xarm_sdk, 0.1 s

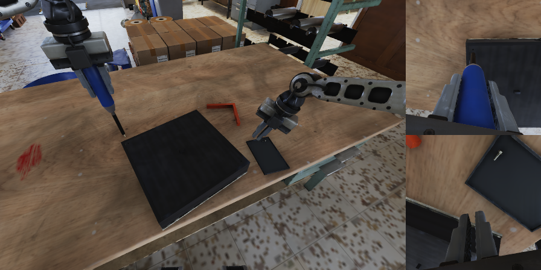R 503 -194 841, 1 37 -93, -47 -82 -34, 7. L 491 248 1032, 0 0 -100, 34 -94 0, 31. Base. Head -1 48. Camera 119 -1 1275, 67 -1 -75, -1 -100 0
right.set_servo_cartesian([503.5, -194.0, 840.7, -160.1, 9.5, -26.4])
right.set_gripper_position(56)
left.set_servo_cartesian([490.8, 248.1, 1032.1, -179.8, 0.1, 19.7])
left.set_gripper_position(242)
base.move(0.0, 0.0, 0.0)
head.move(-0.8, 48.2)

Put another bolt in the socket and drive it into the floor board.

right.set_servo_cartesian([513.3, -207.6, 837.4, -168.9, 9.2, -41.9])
right.set_gripper_position(67)
left.set_servo_cartesian([491.0, 247.8, 1032.1, -179.8, 0.1, 19.8])
left.set_gripper_position(4)
base.move(0.0, 0.1, 0.0)
